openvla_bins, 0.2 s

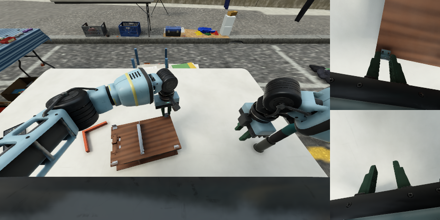R 300 91 468, 1 62 78, 0 78 -62, 34. L 6 15 618, 0 62 78, -97 20 -16, 19. Base. Camera 605, 0 -62 -78

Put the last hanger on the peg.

128 128 128 128 128 128 79 128 130 130 128 128 128 21 128 128 128
